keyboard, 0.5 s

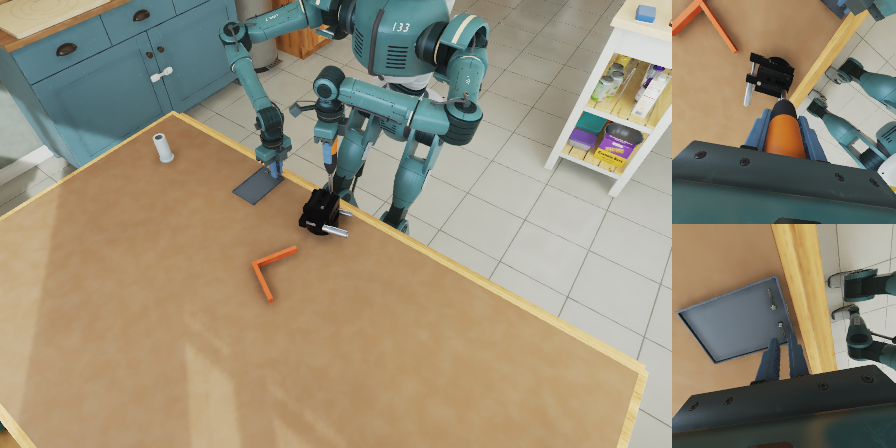R -189 981 1026, 0 100 0, 66 0 75, 13. L -13 764 869, 0 100 0, 29 0 96, 36. Base. Camera 1019, 0 77 64, 100 0 0

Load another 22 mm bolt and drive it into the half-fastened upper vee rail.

L> f8 x10
